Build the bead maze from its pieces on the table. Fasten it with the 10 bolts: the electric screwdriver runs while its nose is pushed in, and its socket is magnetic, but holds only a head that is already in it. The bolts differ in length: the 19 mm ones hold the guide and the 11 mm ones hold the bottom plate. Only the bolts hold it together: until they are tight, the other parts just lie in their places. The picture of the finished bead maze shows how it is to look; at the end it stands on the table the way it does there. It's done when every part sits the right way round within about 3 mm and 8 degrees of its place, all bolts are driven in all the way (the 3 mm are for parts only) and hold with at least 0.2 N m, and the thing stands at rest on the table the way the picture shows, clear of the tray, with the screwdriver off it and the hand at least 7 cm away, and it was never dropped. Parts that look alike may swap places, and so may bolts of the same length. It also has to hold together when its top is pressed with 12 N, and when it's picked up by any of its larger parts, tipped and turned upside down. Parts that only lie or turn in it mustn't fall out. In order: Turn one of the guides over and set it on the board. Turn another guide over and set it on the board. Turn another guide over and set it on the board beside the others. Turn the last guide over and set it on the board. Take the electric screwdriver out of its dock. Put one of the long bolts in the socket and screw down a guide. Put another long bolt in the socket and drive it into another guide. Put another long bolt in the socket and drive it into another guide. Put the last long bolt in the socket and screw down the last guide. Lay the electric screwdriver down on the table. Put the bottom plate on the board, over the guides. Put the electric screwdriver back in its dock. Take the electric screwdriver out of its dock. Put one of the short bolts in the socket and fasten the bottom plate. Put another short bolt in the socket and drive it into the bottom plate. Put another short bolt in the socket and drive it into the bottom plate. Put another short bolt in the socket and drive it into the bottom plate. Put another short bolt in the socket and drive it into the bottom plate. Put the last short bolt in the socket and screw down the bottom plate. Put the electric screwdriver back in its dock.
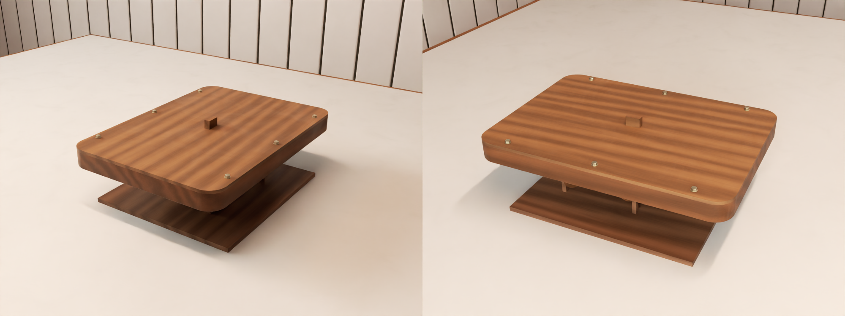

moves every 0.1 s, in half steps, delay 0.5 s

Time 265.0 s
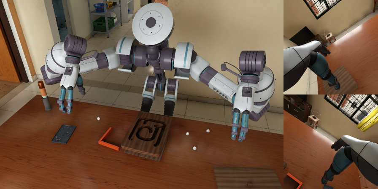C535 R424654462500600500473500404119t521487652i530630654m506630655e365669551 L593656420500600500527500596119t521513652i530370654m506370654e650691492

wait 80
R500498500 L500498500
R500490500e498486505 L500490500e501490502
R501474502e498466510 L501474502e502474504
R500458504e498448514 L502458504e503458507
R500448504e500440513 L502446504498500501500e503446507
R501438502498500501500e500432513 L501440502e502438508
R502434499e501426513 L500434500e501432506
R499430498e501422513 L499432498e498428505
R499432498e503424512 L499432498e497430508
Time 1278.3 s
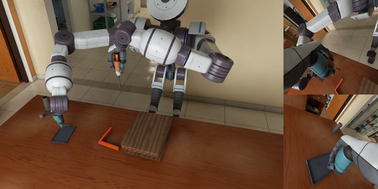C535 R381727504508600501449503586000t524550633i528566635m509555583e382632584 L468647525500600493564495423025t521466653i533421654m508421654e586625482

R568468512512514461500
R568470512512514461500e499508503
R568468512512514461500
R569468514512514461500
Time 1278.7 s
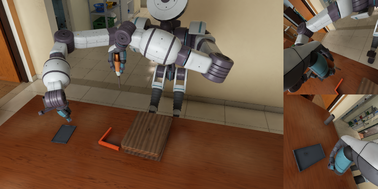C535 R395719506532595504462509592000t524550633i528566635m509555583e381631585 L468647525500600493564495423025t521466653i533421654m508421654e586625482

R570470515514512460500
R568470516514510460500
R568470516513508463500t500501500e497514504
R569470518513508463500
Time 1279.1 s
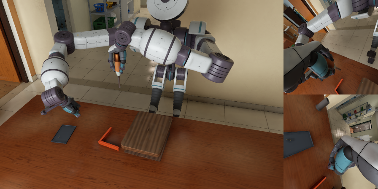C535 R410711509556583506475510596000t524550633i528566635m509555583e381633586 L468647525500600493564495423025t521466653i533421654m508421654e586625482

R569470520514508460500
R570466522514508460500
R570470526514508460500t500502499e496518511
R570468526514506460500
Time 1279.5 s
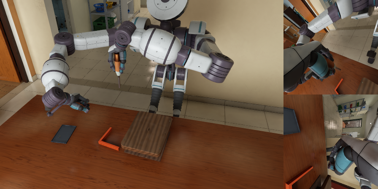C535 R425704512576565507485506599000t524550633i528566635m509555583e380636587 L468647525500600493564495423025t521466653i533421654m508421654e586625482

R570470526513506458500
R571472528512504461500
R568474527510502466500
R564478523509502473500
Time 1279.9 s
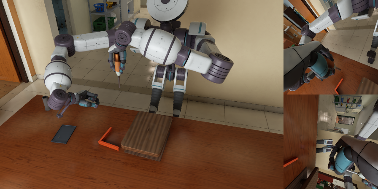C535 R440697515590543508491500600000t524550633i528565635m509555583e380639588 L468647525500600493564495424025t521466653i533421654m508421654e586626482

R556486515507502481500e503508496
R546492509
R533496504
R521500501
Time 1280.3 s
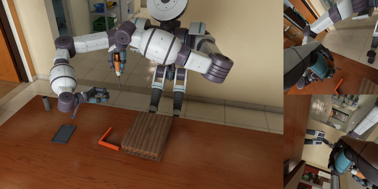C535 R455689521598518507494493600000t524550633i528565635m509555583e379643591 L468647525500600493564495423025t521466653i533421654m508421654e586625482

R509498500
hold
hold
Rt501502499
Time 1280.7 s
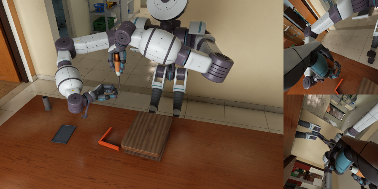C535 R466685524600504507494490599000t524550633i528565635m509555583e379645591 L468647525500600493564495423025t521466653i533421654m508421654e586625482

hold
hold
hold
hold
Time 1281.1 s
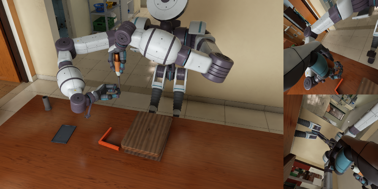C535 R469685524600504507494490599000t524550633i528565635m509555583e379645590 L468647525500600493564495423025t521466653i533421654m508421654e586625482

hold
hold
hold
hold
